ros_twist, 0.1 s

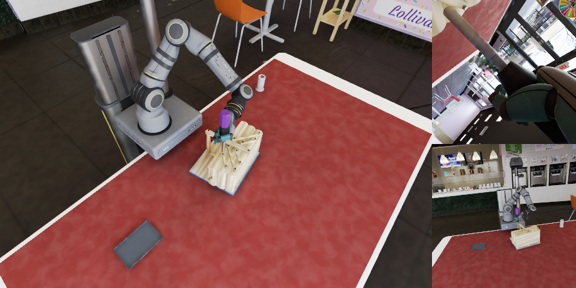R 390 8 277, -35 -93 -11, 94 -34 -9, 0, tips 31 55 86, 16 29 62, 5 28 61. Base. Camera 761 -390 946, -40 46 -79, 74 67 1

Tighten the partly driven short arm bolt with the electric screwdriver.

twist: {linear: {x: -0.008, y: 0.005, z: -0.030}, angular: {x: 0.00, y: 0.00, z: 0.00}}
gripper: {position: 0.000}
thumb: {thumb_x: 0.000, thumb_y: 0.000, thumb_z: 0.000}
index: {index_x: 0.000, index_y: 0.000, index_z: 0.000}
middle: {middle_x: 0.000, middle_y: 0.000, middle_z: 0.000}
cmd_vel: {linear: {x: 0.000, y: 0.000}, angular: {z: 0.00}}
